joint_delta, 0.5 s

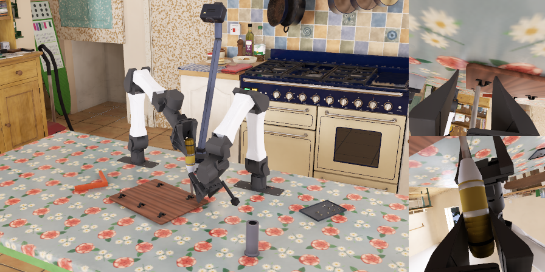R joints 62 1 108 9 90 1, 283 115 954, 42 78 -47, -88 48 2, 36. L joints 10 5 126 56 49 -99, 286 178 784, -21 -63 -74, 96 -29 -3, 55. Camera 1764 1012 1600, -83 -47 -32, -49 87 -1

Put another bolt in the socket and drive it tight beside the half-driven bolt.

R500503500499498500490 L500500500500500500501
